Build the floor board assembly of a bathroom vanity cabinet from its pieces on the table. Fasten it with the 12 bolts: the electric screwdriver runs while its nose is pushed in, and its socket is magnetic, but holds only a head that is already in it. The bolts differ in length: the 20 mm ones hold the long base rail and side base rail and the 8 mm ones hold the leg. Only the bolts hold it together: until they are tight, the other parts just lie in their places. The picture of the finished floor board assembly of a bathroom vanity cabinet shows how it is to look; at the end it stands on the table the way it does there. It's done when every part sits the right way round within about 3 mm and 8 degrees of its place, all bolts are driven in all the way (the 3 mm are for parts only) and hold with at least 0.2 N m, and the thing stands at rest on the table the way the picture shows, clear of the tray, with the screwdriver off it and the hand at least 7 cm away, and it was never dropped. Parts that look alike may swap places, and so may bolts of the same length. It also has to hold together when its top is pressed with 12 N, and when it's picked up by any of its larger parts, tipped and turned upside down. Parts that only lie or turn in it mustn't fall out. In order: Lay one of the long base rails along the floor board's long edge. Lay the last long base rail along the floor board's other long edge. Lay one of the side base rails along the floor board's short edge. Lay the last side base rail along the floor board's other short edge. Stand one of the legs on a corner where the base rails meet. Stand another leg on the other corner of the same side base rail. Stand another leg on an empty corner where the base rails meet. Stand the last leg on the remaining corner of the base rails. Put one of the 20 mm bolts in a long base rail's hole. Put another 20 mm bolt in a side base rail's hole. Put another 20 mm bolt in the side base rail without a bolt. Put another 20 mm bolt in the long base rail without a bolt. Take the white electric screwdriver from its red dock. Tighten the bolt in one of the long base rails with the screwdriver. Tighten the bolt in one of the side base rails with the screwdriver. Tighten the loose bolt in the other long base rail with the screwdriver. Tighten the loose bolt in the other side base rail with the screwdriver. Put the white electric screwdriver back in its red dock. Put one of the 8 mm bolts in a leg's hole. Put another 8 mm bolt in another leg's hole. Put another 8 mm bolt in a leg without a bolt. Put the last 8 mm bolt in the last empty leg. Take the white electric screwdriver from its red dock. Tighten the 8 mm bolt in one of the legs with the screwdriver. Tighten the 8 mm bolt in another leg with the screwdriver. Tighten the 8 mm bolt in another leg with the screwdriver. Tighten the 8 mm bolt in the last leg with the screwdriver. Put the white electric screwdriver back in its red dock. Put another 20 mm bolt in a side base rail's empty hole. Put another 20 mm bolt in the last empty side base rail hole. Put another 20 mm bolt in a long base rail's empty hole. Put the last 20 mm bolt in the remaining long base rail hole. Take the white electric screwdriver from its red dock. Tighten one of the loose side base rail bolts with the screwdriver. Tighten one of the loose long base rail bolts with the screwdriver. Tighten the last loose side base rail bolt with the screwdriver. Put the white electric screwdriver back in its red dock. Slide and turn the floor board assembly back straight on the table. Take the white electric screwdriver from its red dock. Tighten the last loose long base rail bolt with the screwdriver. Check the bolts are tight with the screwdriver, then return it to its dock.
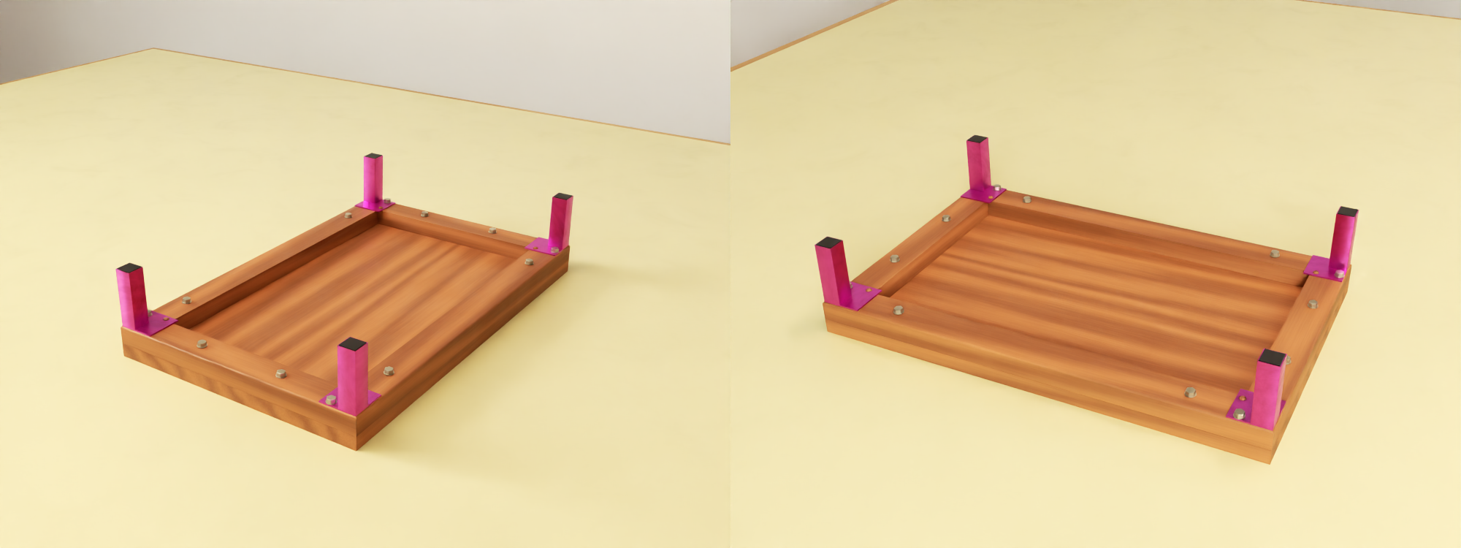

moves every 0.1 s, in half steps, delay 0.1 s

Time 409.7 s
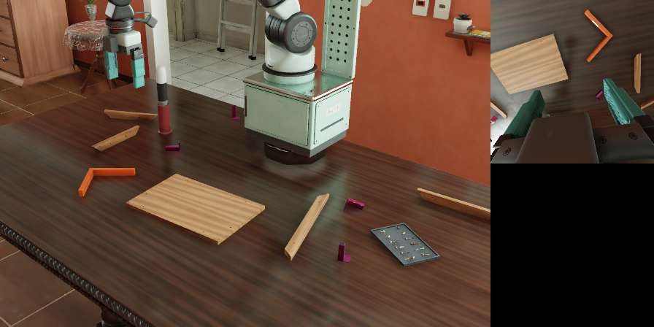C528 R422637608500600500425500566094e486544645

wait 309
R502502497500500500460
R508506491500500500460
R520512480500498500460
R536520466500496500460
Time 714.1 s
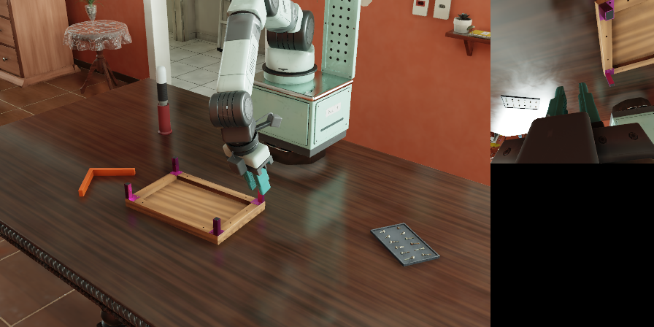C528 R509675539526593526429500570022e505578592

R594494499492516509500
R598498497492516509500
R595500497492516509500
R595502497492516512500
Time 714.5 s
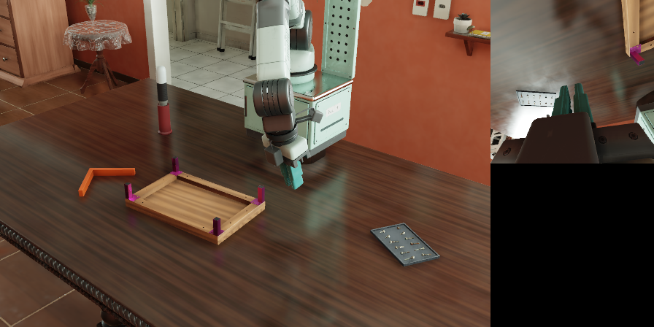C528 R529673539522596518437500578010e517570594

R595500497492516512500
R595500497493516510500
R596502496493516510500
R595506497492514512500
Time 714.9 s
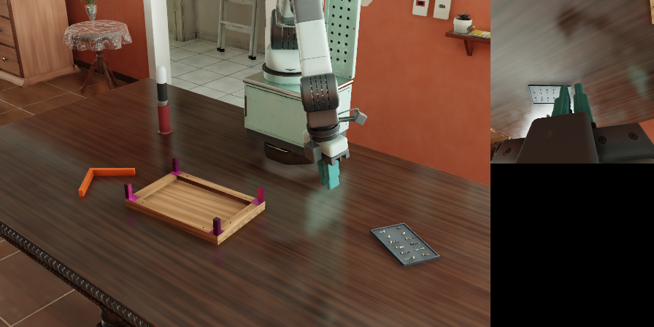C528 R549673538516598510447500585010e531566596

R599514498492514512500
R593524496493516510500
R593532496495516511500
R589536496495514511500
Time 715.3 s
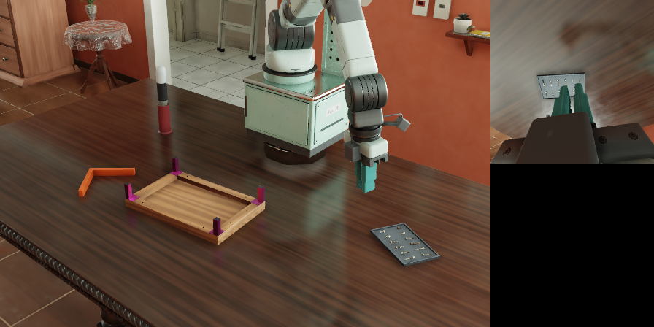C528 R569676537509599504456500590010e547567596

R582534496493512510500
R567528496495512508500
R550520497497508505500
R534514499499506504500
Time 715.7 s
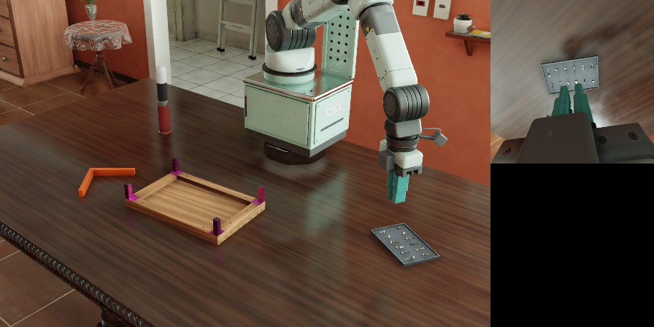C528 R585683536502600500465500594010e563574597

R517508499
hold
hold
hold
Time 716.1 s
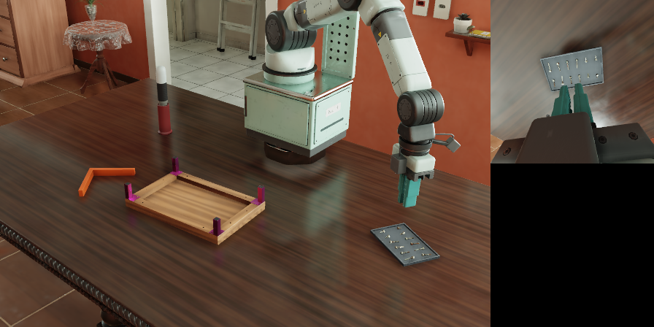C528 R590685536500600500467500595010e567577597

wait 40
R501502498499500502500
R502506497497500505500
R505512496496502514500
R512520493493504522500
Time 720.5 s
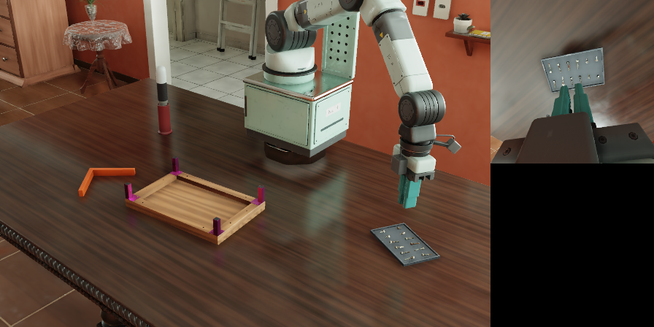C528 R590686536498600499468500595010e568578597

R517528489491506528500
R519534489488506533500
R521536490489506536500
R523536491489506536500
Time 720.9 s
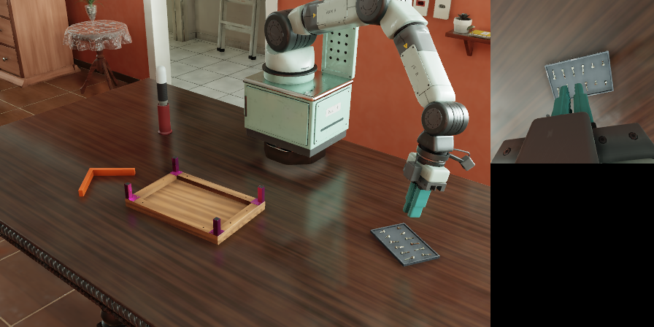C528 R594692534477597493471500596010e580586599

R519534489489506536500
R519534489490506537500
R518534490492504531500
R513536494494504524500
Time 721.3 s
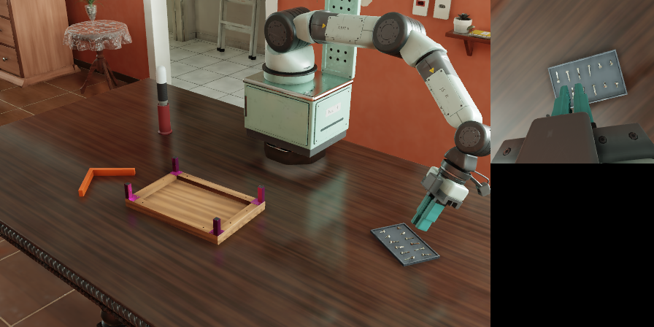C528 R598699531452587488476500597010e592606602

R508534498495502516500
R503534499
R501526498499500502500
R501518498
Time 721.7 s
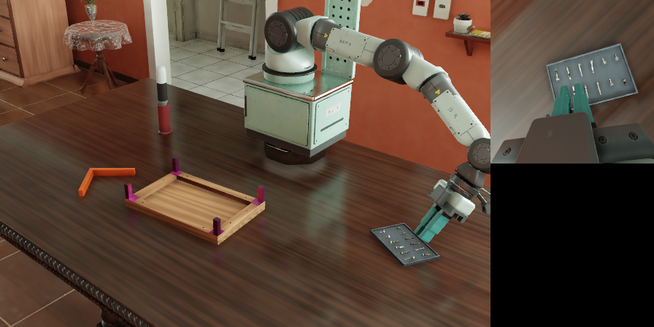C528 R600706531444582486477501597010e593623602

R501510498
hold
hold
hold
hold
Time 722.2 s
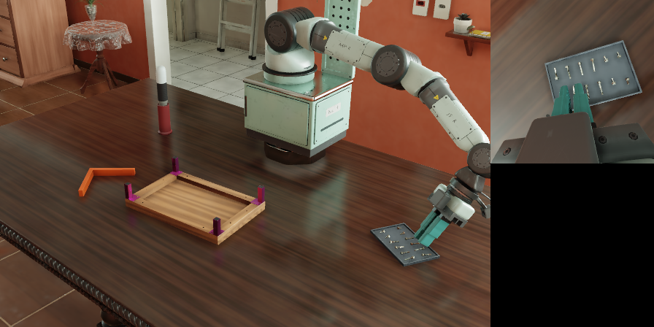C528 R600708531444582486477501597010e592626602

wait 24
R500502500
R500506500
R497512501
R497516501
R500516500
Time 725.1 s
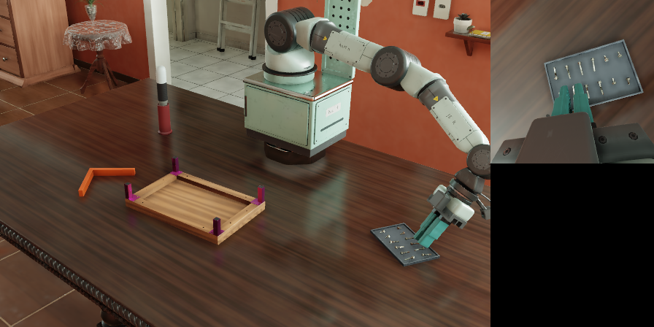C528 R600709531444582486477501597010e592627602

R501512498
R500508500
R500506500
hold
